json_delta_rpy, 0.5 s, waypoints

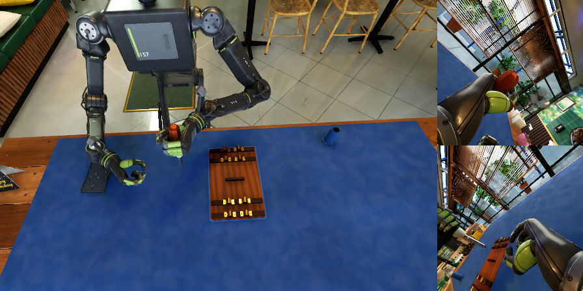R 513 -34 124, -8 99 -10, 100 8 0, 1, tips 18 35 107, 18 59 108, 6 43 74, -10 41 64, -22 40 58. L 524 42 313, 31 -94 12, -94 -33 -12, 0, tips 35 -63 103, 20 -37 69, 5 -36 69, -9 -32 64, -22 -30 62. Base. Camera 860 225 824, -53 0 -85, 4 100 -2

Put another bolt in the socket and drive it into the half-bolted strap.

{"right": {"position": {"x": -2.0, "y": -16.3, "z": 1.8}, "rotation": {"roll": -17.4, "pitch": -1.5, "yaw": 0.4}, "thumb": {"thumb_x": 0.1, "thumb_y": 0.1, "thumb_z": 0.0}, "index": {"index_x": 0.0, "index_y": -0.1, "index_z": -0.1}, "middle": {"middle_x": 0.0, "middle_y": 0.1, "middle_z": 0.0}, "ring": {"ring_x": 0.0, "ring_y": -0.1, "ring_z": 1.4}, "little": {"little_x": 0.9, "little_y": -1.0, "little_z": 1.8}}, "left": {"position": {"x": -32.1, "y": 100.4, "z": -35.8}, "rotation": {"roll": 2.2, "pitch": 1.3, "yaw": 11.0}, "thumb": {"thumb_x": -0.6, "thumb_y": -2.2, "thumb_z": -1.0}, "index": {"index_x": 2.0, "index_y": -9.9, "index_z": -10.1}, "middle": {"middle_x": -0.1, "middle_y": -10.0, "middle_z": -10.9}, "ring": {"ring_x": -1.3, "ring_y": -11.9, "ring_z": -12.0}, "little": {"little_x": -1.0, "little_y": -10.0, "little_z": -16.0}}, "base": {"forward": 0.0, "left": 0.1, "turn_left": 0.0}}
